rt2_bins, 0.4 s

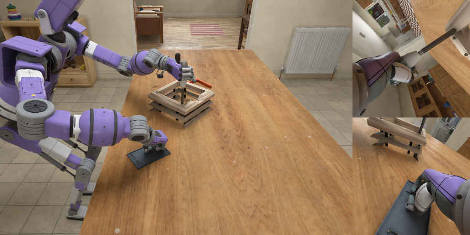R 528 -307 1, -20 17 -97, 78 63 -5, 3, tips 18 34 106, 18 60 108, 6 44 74, -10 40 66. L 719 -120 249, 100 2 -7, -2 100 3, 0, tips 35 -64 103, 20 -37 68, 5 -36 68, -9 -33 63. Base. Camera 606 -1022 638, 2 83 -56, 100 -2 1

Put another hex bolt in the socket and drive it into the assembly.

0 127 128 126 128 128 128 248 128 128 128 128 127 128 128 128 128 128 128 128 128 128 128 128 128 128 255 128 128 128 128 128 128 128 128 128 128 128 128 128 128 128
